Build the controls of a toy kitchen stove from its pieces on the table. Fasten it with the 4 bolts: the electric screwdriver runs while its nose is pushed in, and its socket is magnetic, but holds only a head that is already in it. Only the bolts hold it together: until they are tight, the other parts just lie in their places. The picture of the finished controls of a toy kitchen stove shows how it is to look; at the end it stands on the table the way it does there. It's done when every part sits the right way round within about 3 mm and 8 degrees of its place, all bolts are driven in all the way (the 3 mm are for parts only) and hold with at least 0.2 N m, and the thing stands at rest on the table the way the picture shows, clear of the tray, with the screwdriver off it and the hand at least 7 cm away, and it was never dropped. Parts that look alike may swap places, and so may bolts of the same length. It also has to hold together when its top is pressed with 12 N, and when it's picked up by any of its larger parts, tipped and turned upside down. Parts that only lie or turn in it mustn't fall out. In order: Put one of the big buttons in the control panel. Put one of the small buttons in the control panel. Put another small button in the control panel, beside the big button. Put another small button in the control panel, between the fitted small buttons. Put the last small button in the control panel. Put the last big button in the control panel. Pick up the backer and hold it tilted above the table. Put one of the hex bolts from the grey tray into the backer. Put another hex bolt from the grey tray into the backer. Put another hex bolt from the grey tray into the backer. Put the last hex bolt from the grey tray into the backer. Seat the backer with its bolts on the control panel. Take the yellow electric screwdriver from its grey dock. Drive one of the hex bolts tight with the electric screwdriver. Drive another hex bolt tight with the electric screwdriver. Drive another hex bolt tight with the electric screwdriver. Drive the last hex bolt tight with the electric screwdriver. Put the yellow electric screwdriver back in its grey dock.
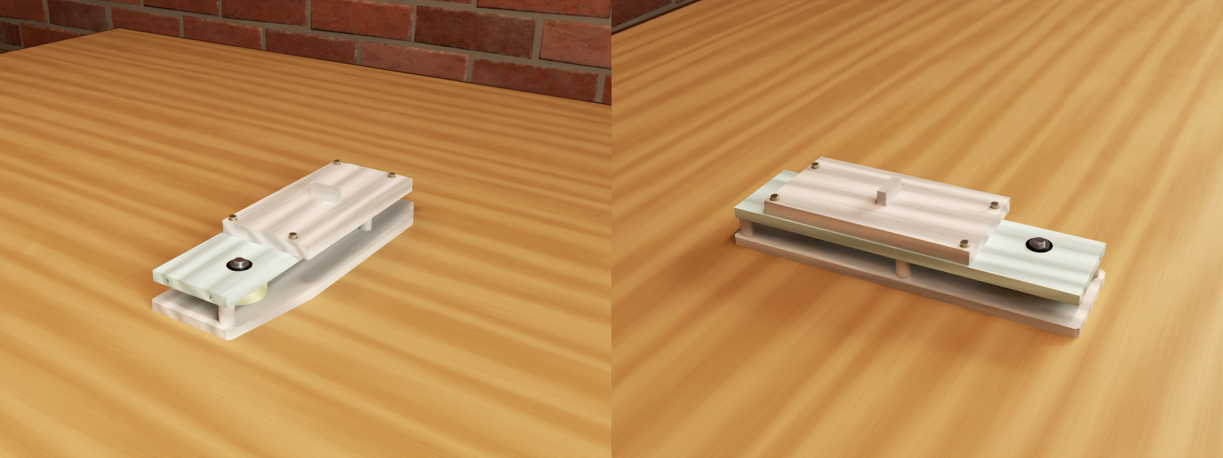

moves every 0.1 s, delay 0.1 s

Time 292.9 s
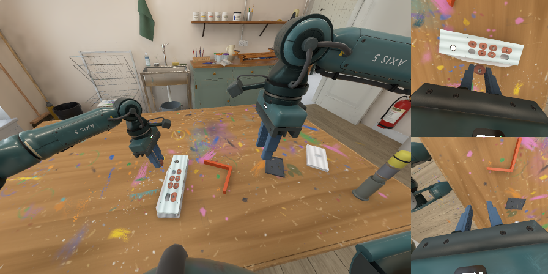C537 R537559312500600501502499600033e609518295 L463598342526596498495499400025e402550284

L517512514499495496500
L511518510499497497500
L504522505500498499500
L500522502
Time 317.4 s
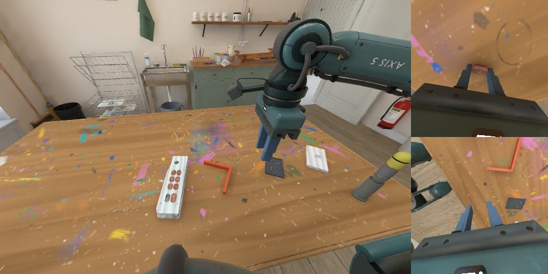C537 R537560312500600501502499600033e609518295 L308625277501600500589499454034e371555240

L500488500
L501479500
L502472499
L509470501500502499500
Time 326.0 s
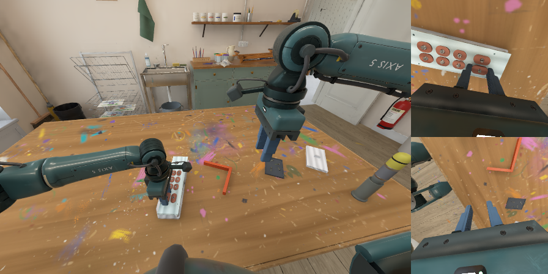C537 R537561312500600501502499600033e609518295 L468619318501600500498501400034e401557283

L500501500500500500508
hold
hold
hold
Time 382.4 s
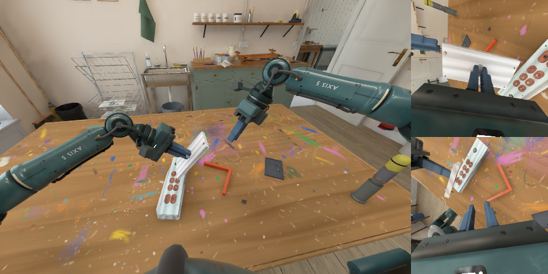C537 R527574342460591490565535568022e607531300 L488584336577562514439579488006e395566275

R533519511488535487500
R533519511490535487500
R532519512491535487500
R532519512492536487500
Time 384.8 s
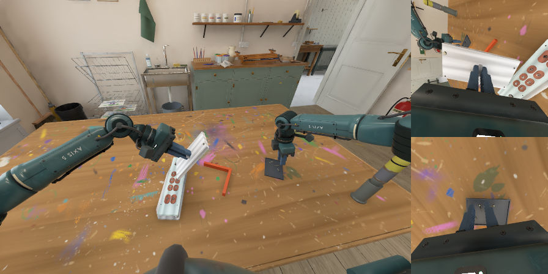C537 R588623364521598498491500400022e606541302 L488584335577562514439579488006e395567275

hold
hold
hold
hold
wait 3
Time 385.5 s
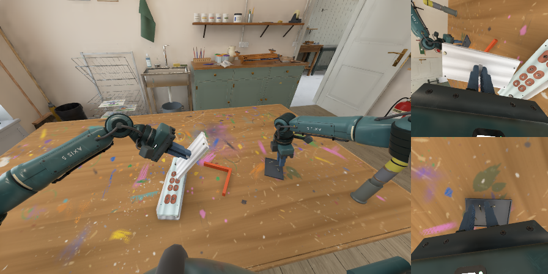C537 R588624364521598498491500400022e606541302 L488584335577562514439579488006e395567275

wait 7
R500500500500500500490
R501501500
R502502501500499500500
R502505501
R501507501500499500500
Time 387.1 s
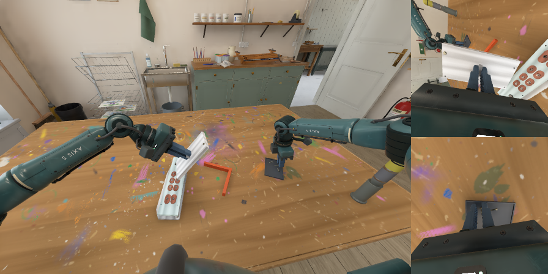C537 R589627365521598499493500400012e606543303 L488584335577562514439579488006e395567275

R500504500
R500503500
R500502499
R500502499
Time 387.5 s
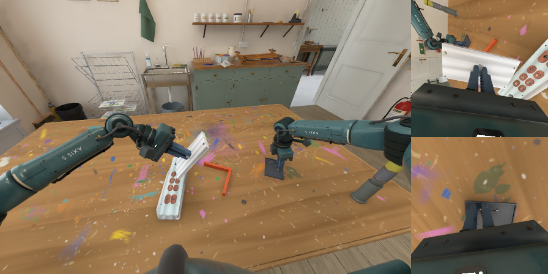C537 R589629365521598499493500400012e605544303 L488584336577562514439579488006e395567275

hold
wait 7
R500500499
R500499499500500500488
hold
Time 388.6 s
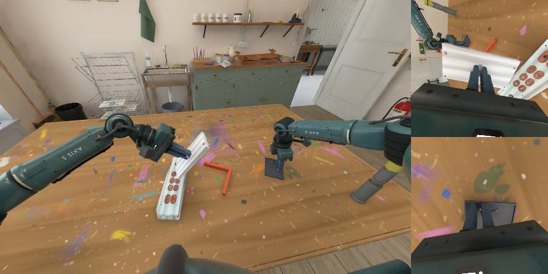C537 R589628364521598499493500400008e606544303 L488584335577562514439579488006e395567275

hold
hold
R500497500
R500491500
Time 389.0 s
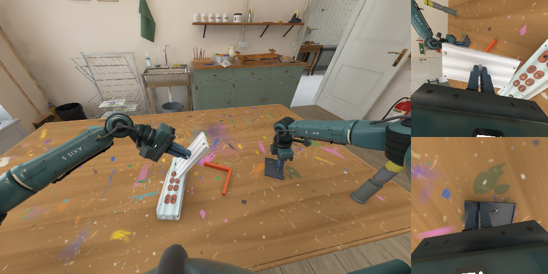C537 R589628364521598499493500400006e606544303 L488584335577562514439579488006e395567275

R499483499
R498475500500499500500
R496470499499496502500e504485496
R488466498497488505500
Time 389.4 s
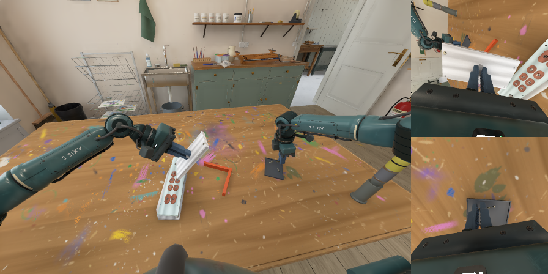C537 R588618364520598499496500400006e608538301 L488584336577562514439579488006e395566275

R479465495495480509500
R471465493494472512500
R467469492495467514500
R465473493497465516500
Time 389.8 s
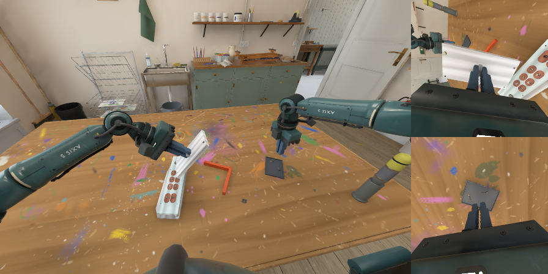C537 R577603361505600497533495406006e610533299 L488582335577562514439579488006e395566275

R465476492498466516500
R465477491500466516500
R464476491502466516500
R464477492503466517500
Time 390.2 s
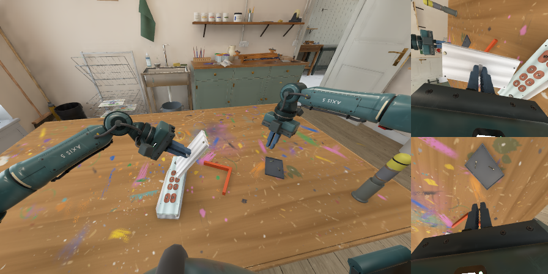C537 R563593358485599494574507433006e611533298 L488582336577562514439579488006e395566275

R464478493505466517500e499498501
R465479493507466517500
R465479493509467517500
R465481493510468517500
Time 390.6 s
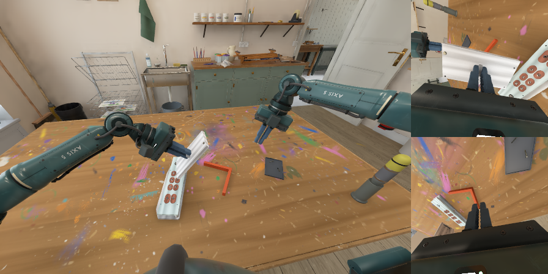C537 R548585355465593491592532476006e610534298 L488583336577562514439579488006e395566275

R465480493512469518500
R466480493514470518500
R467479493515470519500
R467480492517471519500
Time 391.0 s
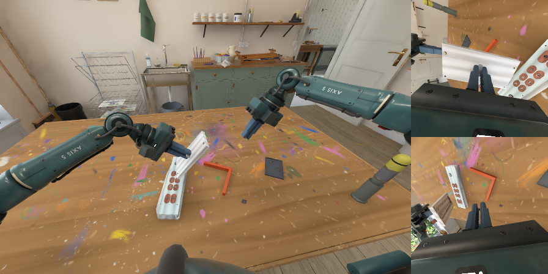C537 R534576352447584488581554524006e609536300 L488583336577562514439579488006e395566275

R466481492518472519500
R466481491520474519500
R466482491521475519500e496506503
R467482491522476519500 Le500500500
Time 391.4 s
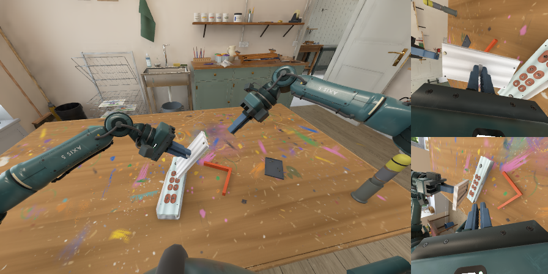C537 R520567348431571486547559566006e608538301 L488582336577562514439579488006e395566275

R467482493523477519500e494510506
R468483493523480518500
R470489493522482517500
R472488495521485516500
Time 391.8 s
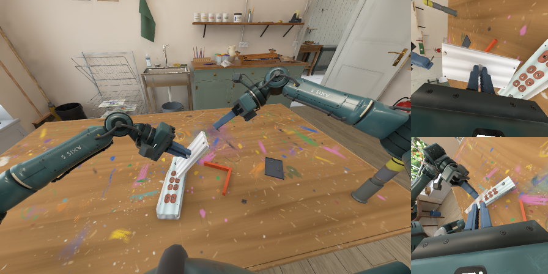C537 R506562345419557484510540591006e605543303 L488583335577562514439579488006e395566275

R475490495519487515500 L500499500
R479493494518489513500
R482497494516491512500
R484500495514493510500
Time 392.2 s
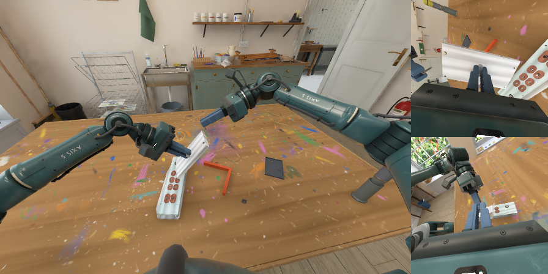C537 R497559343412545483489514598006e602549305 L488583336577562514439579488006e395566275

R486503495511494508500
R489507496508496506500
R493511498505498503500
R496513500
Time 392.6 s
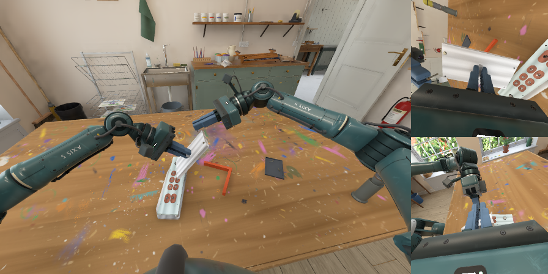C537 R492561342409539483482501598006e600553305 L488583336577562514439579488006e395566275

R498512500
R499509500
R500505500
hold
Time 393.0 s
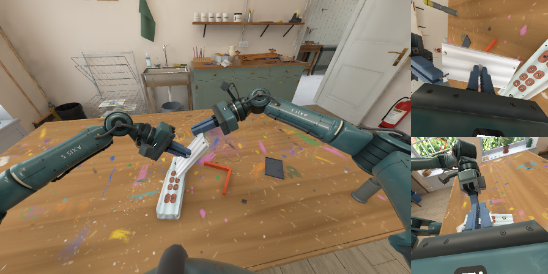C537 R492565341410539483482500598006e600555305 L488583336577562514439579488006e395566275

hold
hold
hold
hold
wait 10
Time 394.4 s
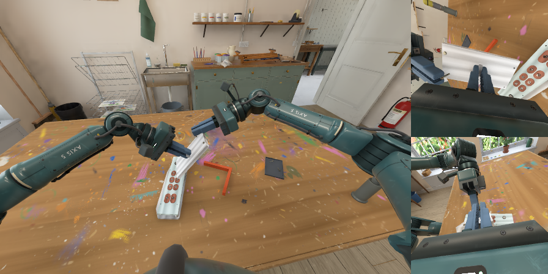C537 R492565342410539483482500598006e600555305 L488583336577562514439579488006e395566275

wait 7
R500500501
R501499505501499501500
R503497508
R504497510
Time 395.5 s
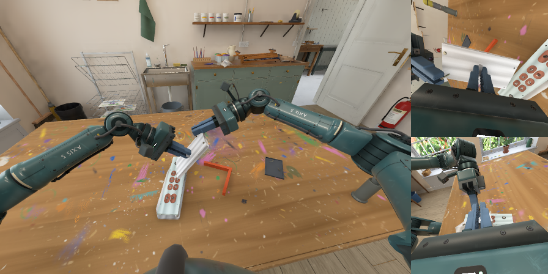C537 R492565343409539483481499598006e599555306 L488583336577562514439579488006e395566275

R505498510
R505500507
R504502504
R503503502
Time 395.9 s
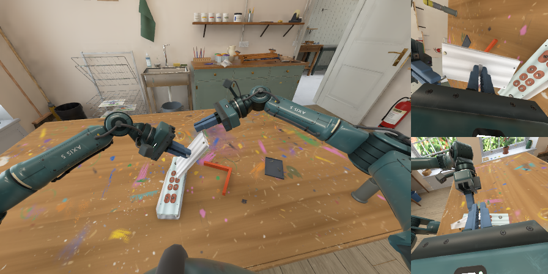C537 R494564346409538483481499598006e599555306 L488583336577562514439579488006e395566275

R502503502
R502501500
R503501498
R503500500
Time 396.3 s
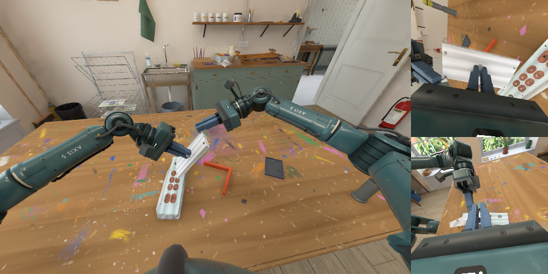C537 R495565346409538483481499598006e599556306 L488583335577562514439578488006e396566275

R502500503
R501500502
R502500499
R501499499 L499499500501500499500
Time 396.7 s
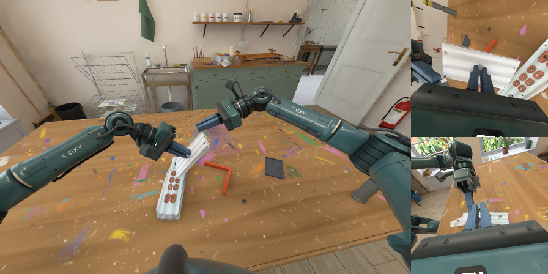C537 R495565347409538483481499598006e599556306 L488583336577562514439578488006e396566275

R500500502501500499500
R499501502502500493500
R499501500503500486500
R498501499504500481500
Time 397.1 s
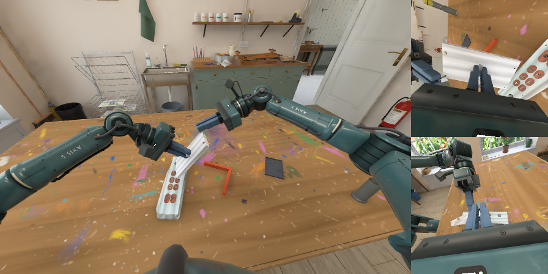C537 R495565347411542483481499598006e599554306 L488583336577562514439579488006e395566275

R498503499504500481500e489472509
R498504499504500481500
R498504499503500482500
R499504499502500488500
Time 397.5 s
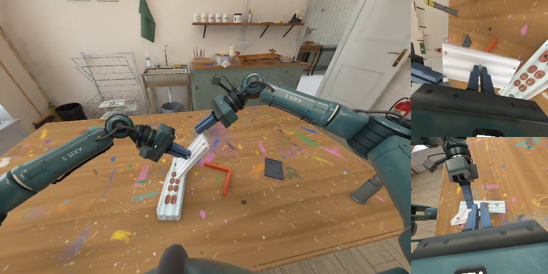C537 R495568346427567486480499598006e593544311 L488585336578561514440579488006e395567274

R501502500
hold
R501501500
R500500500500500500500
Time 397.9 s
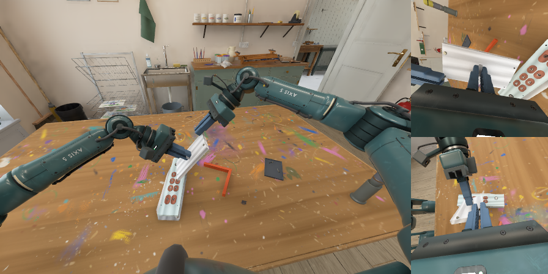C537 R495569346432572487480499598006e592542311 L488585336578562514440579488006e395567274

hold
hold
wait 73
R501501500
R502502501
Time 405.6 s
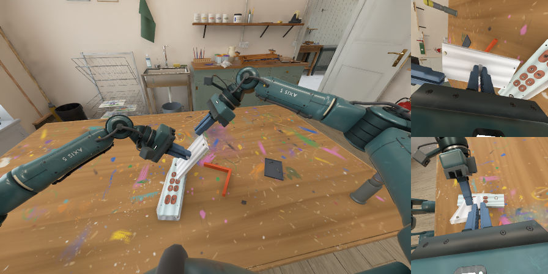C537 R495569346432572487480499598006e593542311 L488585336578562514440579488006e395567274

R502503501500500500515
R501502501500500500508
hold
R501495500 L501499500497498499500
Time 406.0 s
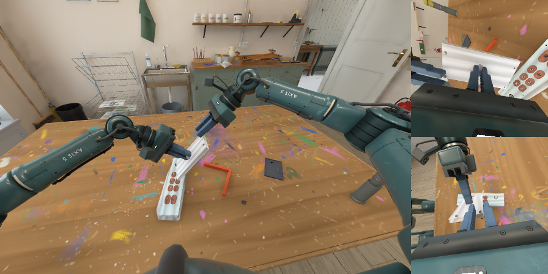C537 R496570347432572487480499598014e593543311 L488585336578562514440579488006e395567274

R502489500 L501500500494495499500
R503485501499501499500 L501500500489491498500
R505486501498503498508 L500500500484488496500
R509490502495507496500 L500499500480485495500
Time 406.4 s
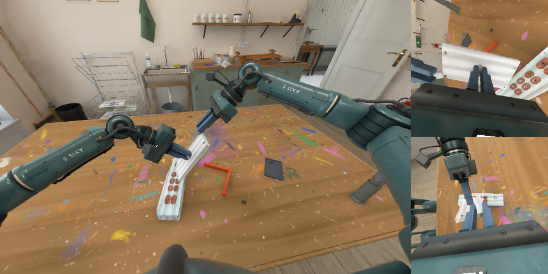C537 R497565347433573487482501598017e593540311 L488585336578561514445577470006e395567275

R516497504491512493500 L500499500477482494500
R523504506487518489500 L500499500476481494500
R530510508484523485500 L500500501475481494500
R534514509483527484500 L500500500475481495500
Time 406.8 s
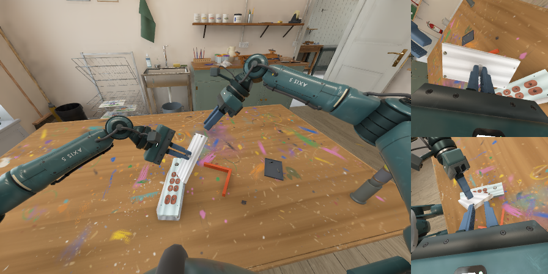C537 R506566349441580489508518598022e595537309 L488585336579559514464564432006e395566274

R535517509483529484500 L500500500475481495500
R534518509485531484500 L500500500475481494500
R533518510486532483500 L500499500475481494500
R534519510488533484500 L500499500474481494500
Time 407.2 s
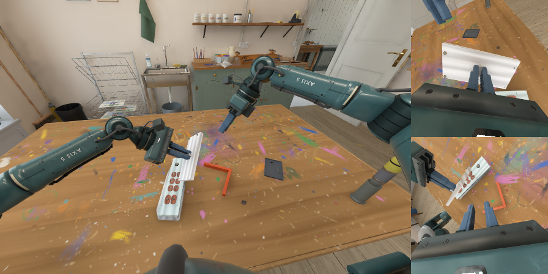C537 R520573353457590493554532578022e598534307 L488585336580559514490536407006e394566274

R534520510489533485500e505492496 L500499500475481494500
R535520510491534485500 L500499500475481494500
R534520510493534485500 L500499500474482494500
R534522509494535485500 L499500500474482494500
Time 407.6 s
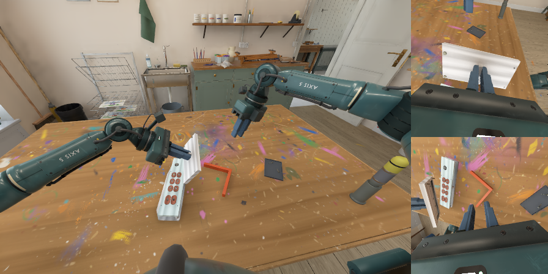C537 R534581357475597497589525539022e601532306 L488585336581557515518500402006e393565274

R534523509495535486500 L500500500474482494500
R535523509497535486500 L500500500474482494500
R535522510499535486500 L501500500474482494500
R535522510501536487500 L501500500474482495500e497493501
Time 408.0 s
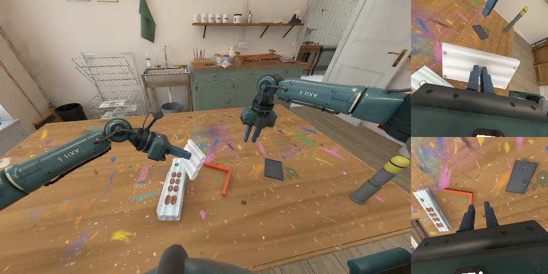C537 R549591361494600500599506488022e602532305 L488585336582556515541462417006e393564273

R534524509503536488500e501500499 L500499500474483495500
R535525509505536488500 L500499500474483494500
R535524509506535488500 L500499500474482494500
R534525508507534489500 L500500500474482494500
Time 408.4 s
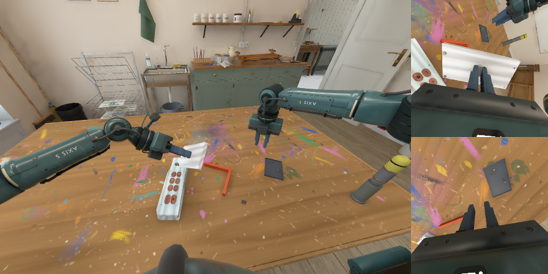C537 R563600365512599504580493441022e602532305 L488584336582555515554432450006e392561274

R531524509508532490500 L500500501475483494500
R528523508508529491500 L500501500476484495500
R525521505508525492500 L500499500478486495500
R523521504509522493500 L500499500482489496500
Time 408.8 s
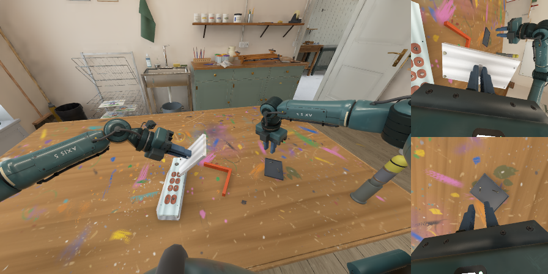C537 R574609368526596507551492414022e602535305 L488584336583554515556418485006e391559274

R520521504508520494500 L499500500486491497500
R516521504506516495500 L500500500490494498500
R511520502505510497500 L500499500493496498500
R506519500503505498500 L500499500496497499500
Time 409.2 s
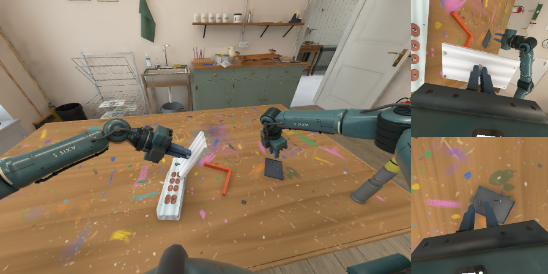C537 R582619370536593509526499403022e601540306 L488584336584553515552415508006e391558274

R502516500
R500512501
R500507501
R500504500
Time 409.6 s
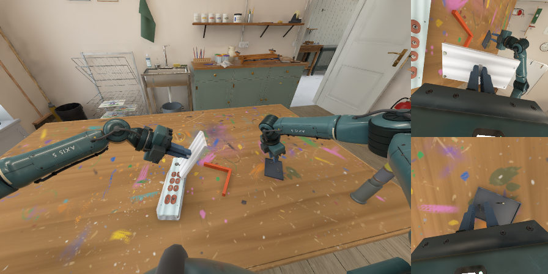C537 R583624370537593509524500403022e599542307 L488584336583553515552415510006e391558273

hold
hold
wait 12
R500500500500500500490
R501501501
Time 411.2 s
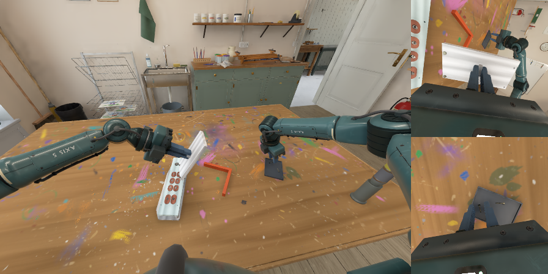C537 R583624370537593509524500403022e599542307 L488584336583553515552415510006e391558274

R503502502500499500500
R503504503
R504505503500499500500
R502505502
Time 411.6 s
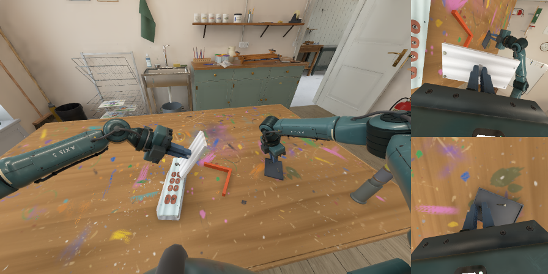C537 R584626371537593509525500403012e599543307 L488584336583553515552415510006e391558274

R501506501500499500500
R500506500
R501505500
R501504500
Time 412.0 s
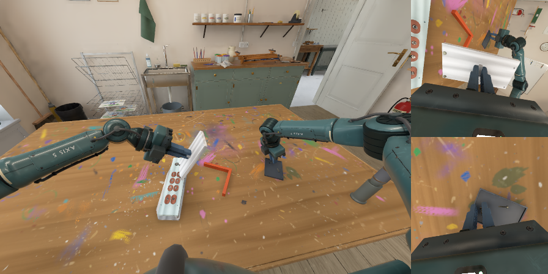C537 R584628371536593510526500404012e599544307 L488584336583553515552415510006e391558274

R500503500
R500502500
R500502500
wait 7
R499500500
R499499500500500500488e499496501
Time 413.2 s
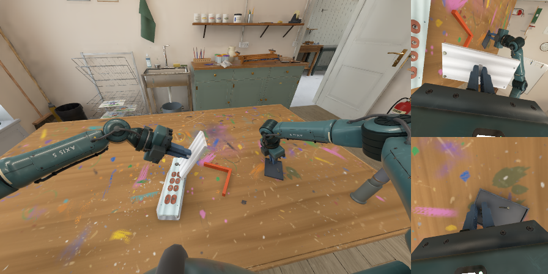C537 R584629371537592510526500404012e599545308 L488584336583553515552415510006e391558274

Le500498500
hold
hold
R501498500
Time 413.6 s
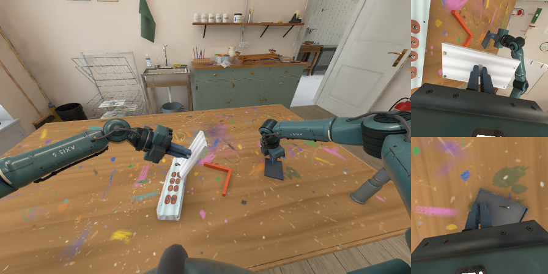C537 R584629371537592510526500404006e598544308 L488585336583553515552415510006e391558274

R501490501
R500481500
R499475500500499501500
R495471498498495503500
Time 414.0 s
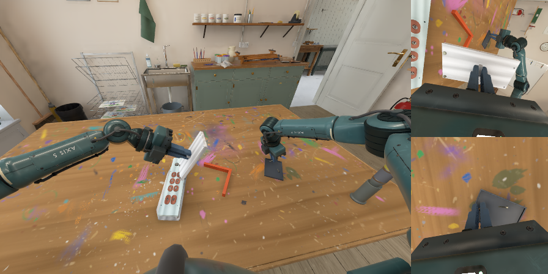C537 R584624371536593510527500404006e600541307 L488585336583553515552415510006e391558274

R486468496494488505500
R476467493491481508500
R470469492490474512500
R467472490490470514500
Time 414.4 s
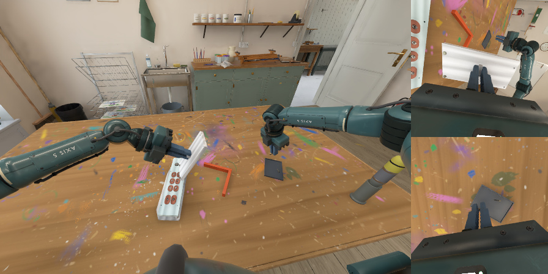C537 R577611369526596508546495411006e603535304 L488585336583553515552415510006e391558274

R466473489491469515500
R465474489493468515500
R465475489495468515500
R465477489497468516500
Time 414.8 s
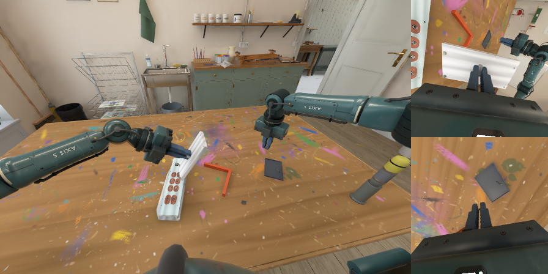C537 R563599365502600503581500441006e605533302 L488585336583553515552415510006e391558274

R466477489499468516500
R467477489501468516500
R467477490503469517500
R467478490504470518500
